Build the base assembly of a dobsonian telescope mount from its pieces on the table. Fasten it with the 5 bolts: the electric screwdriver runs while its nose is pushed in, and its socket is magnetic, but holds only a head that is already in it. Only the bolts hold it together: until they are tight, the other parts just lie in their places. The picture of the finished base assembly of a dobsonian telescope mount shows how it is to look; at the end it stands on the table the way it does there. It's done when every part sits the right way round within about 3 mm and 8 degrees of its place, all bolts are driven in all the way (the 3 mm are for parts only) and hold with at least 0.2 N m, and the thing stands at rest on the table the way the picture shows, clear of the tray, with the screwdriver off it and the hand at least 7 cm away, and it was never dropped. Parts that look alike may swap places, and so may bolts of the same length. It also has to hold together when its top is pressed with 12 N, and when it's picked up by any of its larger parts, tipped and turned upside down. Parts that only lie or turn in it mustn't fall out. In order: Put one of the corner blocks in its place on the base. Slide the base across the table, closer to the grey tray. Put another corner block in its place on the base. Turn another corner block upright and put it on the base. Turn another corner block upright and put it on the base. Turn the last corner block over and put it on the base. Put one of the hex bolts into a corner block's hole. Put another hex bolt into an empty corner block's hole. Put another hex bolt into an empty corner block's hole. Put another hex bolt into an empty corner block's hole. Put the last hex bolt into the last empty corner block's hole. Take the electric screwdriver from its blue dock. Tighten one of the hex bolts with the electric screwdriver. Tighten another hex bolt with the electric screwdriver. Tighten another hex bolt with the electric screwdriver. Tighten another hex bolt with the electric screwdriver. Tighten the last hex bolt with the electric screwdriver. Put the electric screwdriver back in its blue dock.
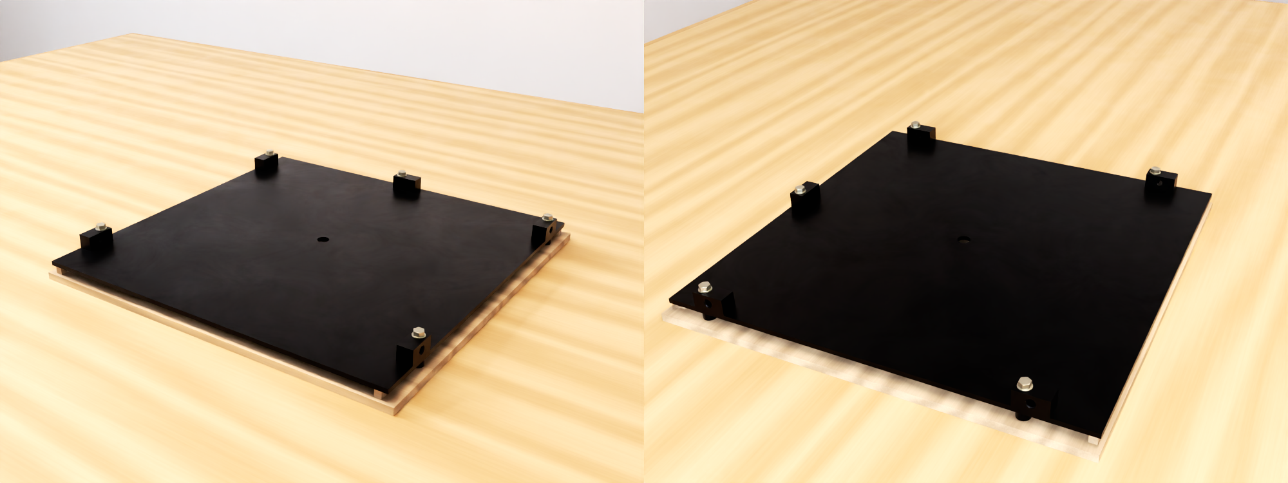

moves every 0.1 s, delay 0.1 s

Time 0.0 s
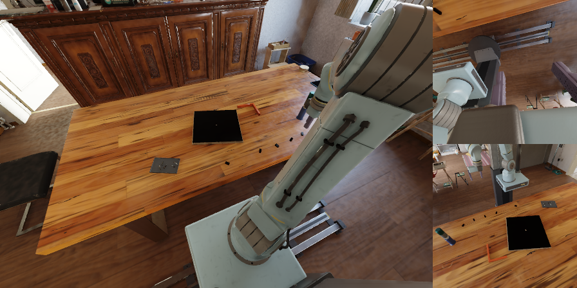C550 R589606364500600500593500538072e552519300

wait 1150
R499501500
R492507502497503499500
R483514504494506498500
R475521506490509497500
R470526506488511496461
R466529508487511496500
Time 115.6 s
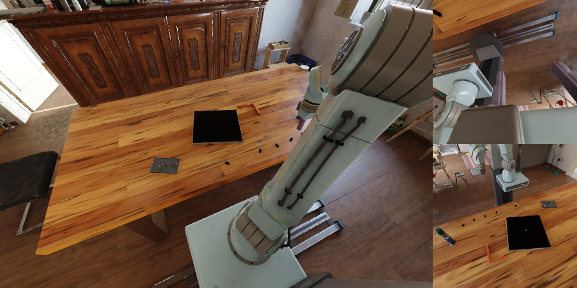C550 R583612366502600492595500530072e553520305

R465529508487511497500
R466530508487512498500
R467530508487512498500
R465531507487512499500
R464530507487512500500
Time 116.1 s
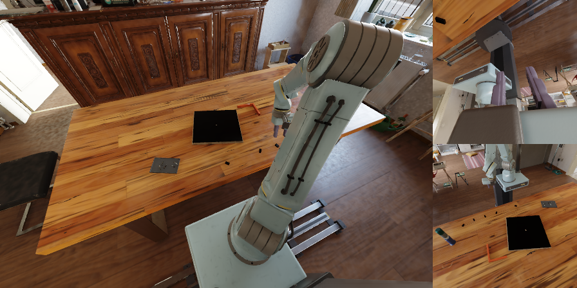C550 R564628370503594467600500508032e554528324

R465530507487512500500
R465530507487512501500
R465530507487512501500
R465529508487512502500e500534537
R465529509487511503500
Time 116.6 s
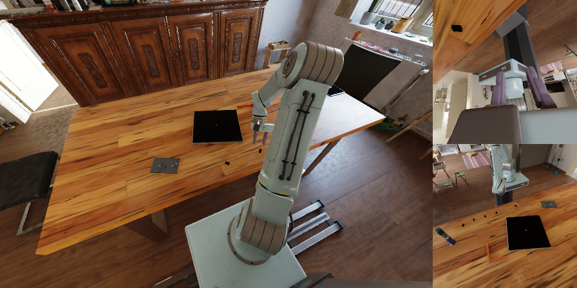C550 R545644374492583445599500485033e553542346

R465530510487512504500
R464531511488512504500
R464532510488512504500
R467531509489511504500
R471530508491509504500
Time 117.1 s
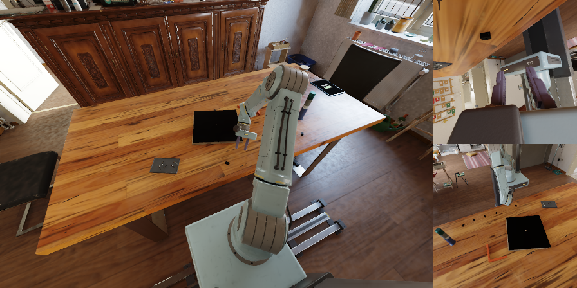C550 R526660379473567431593500464033e552563364

R479526506494507504500
R487521503496504503500
R494511501
R498504500500501500500
hold
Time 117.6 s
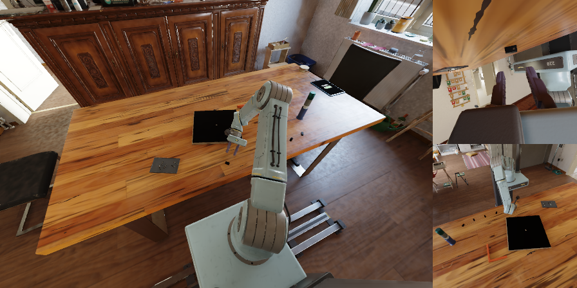C550 R516673382463557427589500455033e550579372

hold
hold
hold
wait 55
R499502497
R497506492
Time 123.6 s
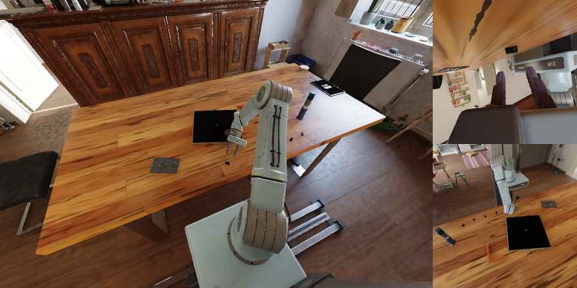C550 R516673382462558428589500454033e550578372

R495511487
R495514486500499500500
R495515487
R496515490e502509503
R497513493
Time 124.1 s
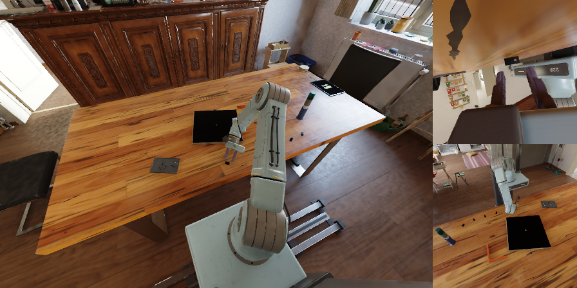C550 R513679376463558427589500455033e550580373

R499510497
R500506499
hold
hold
hold
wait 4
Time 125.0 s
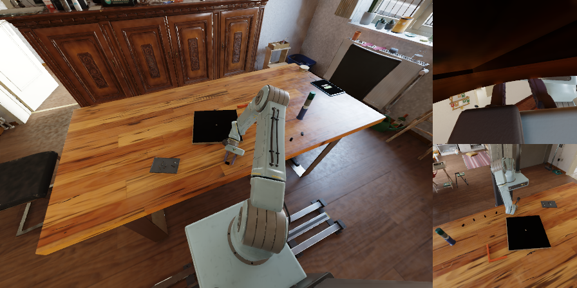C550 R513683374463558427589500455033e550583374

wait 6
R501500500500500500467
hold
R501500500
hold
hold
hold
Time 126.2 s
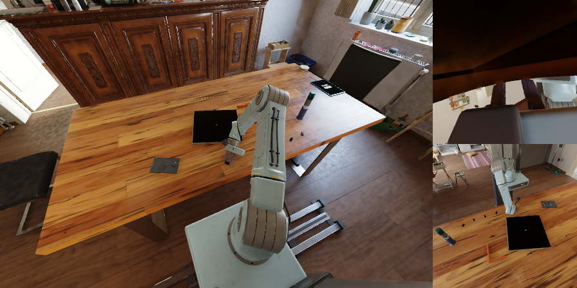C550 R513683374463558427589500455023e550583374

hold
R500497499
R500491499
R500484500
R500481500
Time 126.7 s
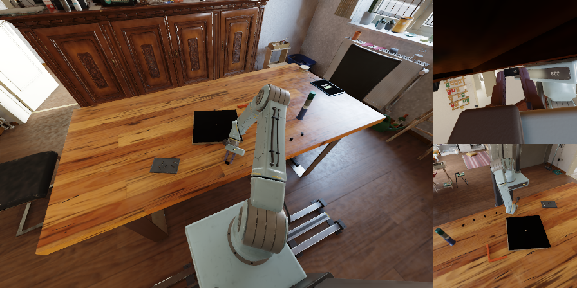C550 R513681374463558427589500455023e550582373

R500485500
R500493500
hold
hold
hold
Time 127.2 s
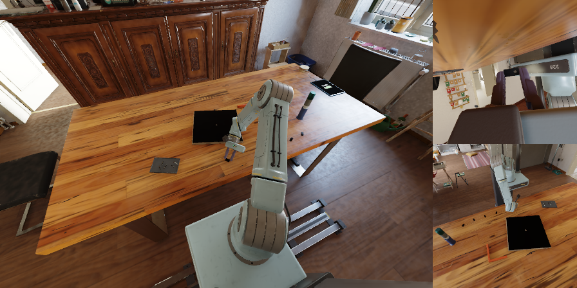C550 R513675374463558427589500455023e550577371

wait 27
R501497503502502499500
R503493507505504497500
R505492512509506495500
R506494516511509493500
R507495519513511492500
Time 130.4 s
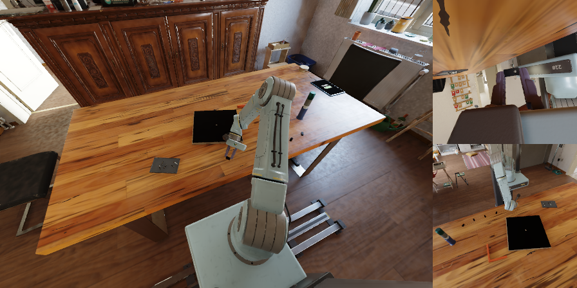C550 R514673377462564434587500450023e550572369

R508496520514511491500
R508497519513511490500
R507498519513511490500
R508498519512511489500
R508498519512510489500
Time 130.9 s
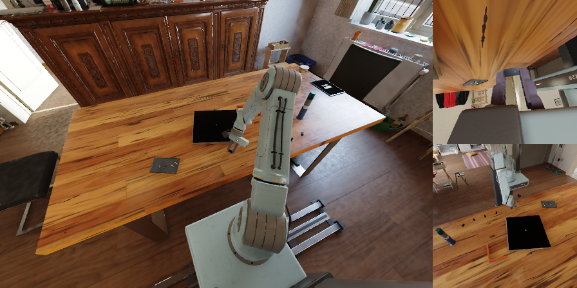C550 R518671387464584459575500433023e548561363

R508499518511510489500
R508498517511511488500
R509498518511511487500
R509498518510511487500
R509499519509511487500
